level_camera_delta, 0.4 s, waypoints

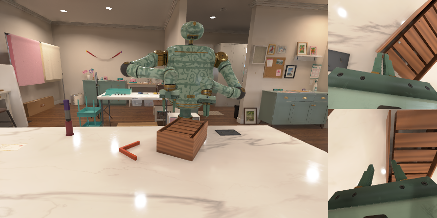R 36 230 968, 0 100 0, 97 0 -24, 48. L 271 261 1000, -4 91 -41, -99 -10 -13, 6. Base. Camera 417, 1 23 97, 100 -2 0

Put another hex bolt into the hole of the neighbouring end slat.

R500500500 L478511493487506486494 B500500500
